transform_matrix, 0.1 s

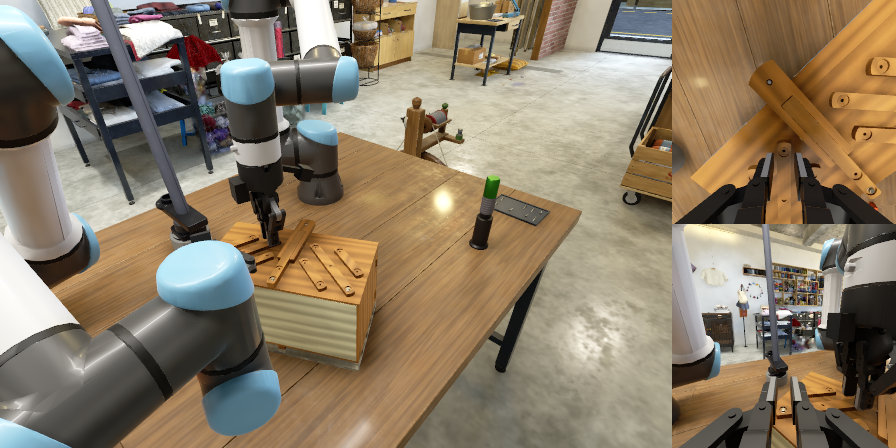R 373 -118 247, -93 38 -3, 38 93 1, 14. L 349 20 205, 0 -1 -100, 97 -26 0, 22. Camera 854 -306 619, -58 58 -57, 72 70 -3
right matrix: -0.033 0.378 -0.925 0.373 0.008 0.926 0.378 -0.118 0.999 0.005 -0.033 0.247; gripper: 0.014
left matrix: 0.262 0.965 0.001 0.349 0.965 -0.262 -0.007 0.020 -0.007 0.003 -1.000 0.205; gripper: 0.022

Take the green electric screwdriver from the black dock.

right matrix: -0.063 0.370 -0.927 0.391 0.016 0.929 0.370 -0.123 0.998 0.008 -0.064 0.276
left matrix: 0.258 0.966 -0.005 0.349 0.966 -0.258 -0.007 0.022 -0.008 -0.003 -1.000 0.222
